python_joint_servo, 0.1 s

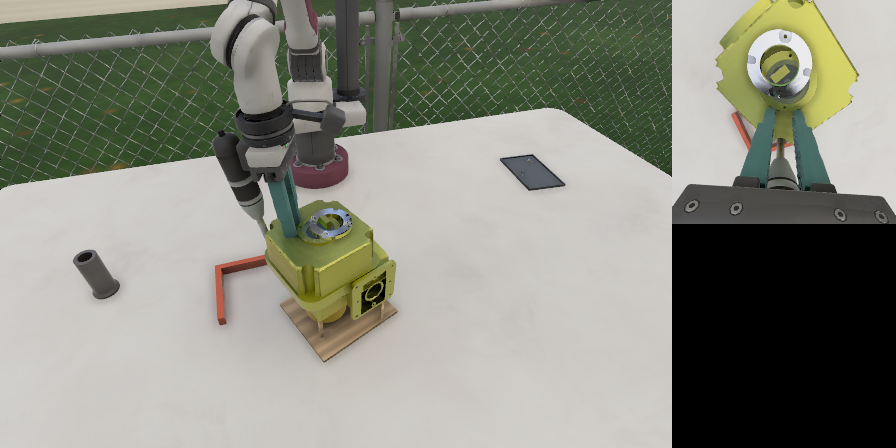R joints 16 32 81 -18 79 71, 444 -108 208, 3 8 -100, 93 -36 0, 19. Camera 866 -125 561, -74 15 -65, 22 97 -4
arm.servo_j([0.279, 0.556, 1.407, -0.313, 1.382, 1.231])
arm.gripper.move(0.019)

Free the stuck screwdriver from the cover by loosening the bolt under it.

arm.servo_j([0.324, 0.565, 1.437, -0.186, 1.347, 1.152])
arm.gripper.move(0.018)
